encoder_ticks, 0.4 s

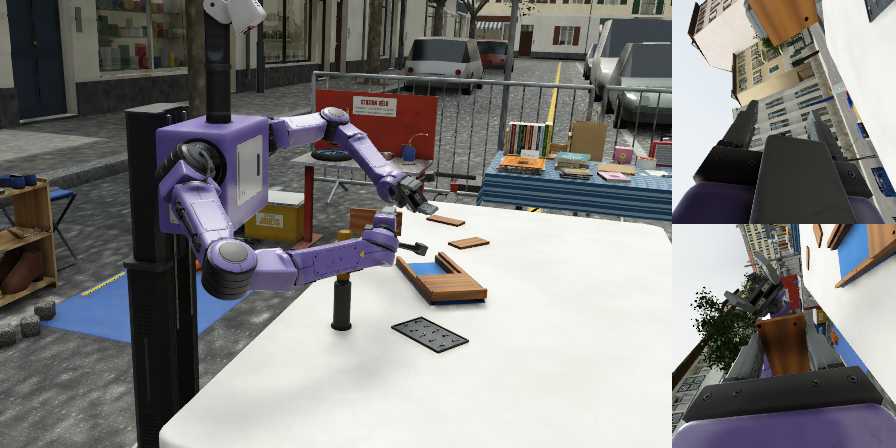R joints 48 48 119 102 139 50 -11, 483 -8 961, 0 100 -1, 0 -1 -100, 58. L joints 103 59 55 110 74 -37 86, 557 88 1009, 46 -88 10, 56 21 -80, 70. Torso joints 688. Base. Camera 635 -1515 1392, -18 94 -28, 98 19 3
2597,2596,3398,3213,3624,2618,1922,58,3225,2723,2676,3302,2886,1622,3023,70,688,0,0,2048

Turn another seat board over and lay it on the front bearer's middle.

2596,2596,3398,3214,3625,2616,1923,48,3281,2706,2577,3290,2759,1470,3408,70,688,0,0,2048
